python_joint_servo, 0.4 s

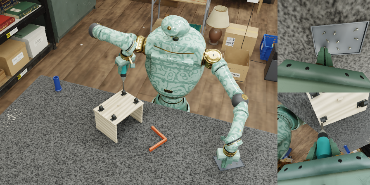R joints 145 47 -103 117 -109 139 -45, 382 -243 1089, -12 -23 -97, 86 -51 1, 37. L joints 75 45 -59 57 102 -105 54, 606 438 776, 1 0 -100, -25 97 0, 2. Torso joints 228. Base. Camera 1602 268 2087, -71 -24 -66, -33 94 2
right.servo_j([2.528, 0.823, -1.803, 2.048, -1.898, 2.431, -0.781])
right.gripper.move(0.037)
left.servo_j([1.308, 0.788, -1.036, 0.993, 1.775, -1.838, 0.951])
left.gripper.move(0.002)
torso.move(0.228)
base.move(0.000, 0.000, 0.000)

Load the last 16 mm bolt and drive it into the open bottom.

right.servo_j([2.513, 0.836, -1.799, 2.054, -1.895, 2.416, -0.776])
right.gripper.move(0.000)
left.servo_j([1.308, 0.786, -1.036, 0.989, 1.773, -1.837, 0.949])
left.gripper.move(0.000)
